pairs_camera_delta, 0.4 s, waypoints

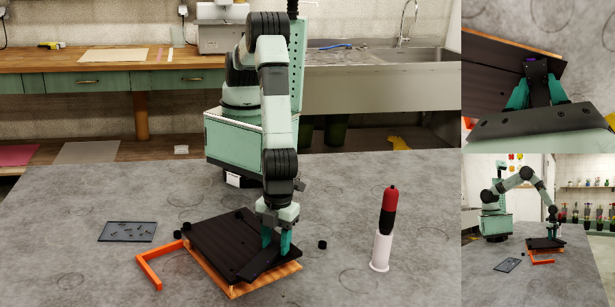R 111 226 1092, 1 91 41, 85 21 -49, 41. Camera 712, 0 -92 -40

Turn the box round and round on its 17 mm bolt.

position x=-1 y=+1 z=-3 rotation rx=+0.3 ry=-16.3 rz=-6.8 grip=-10
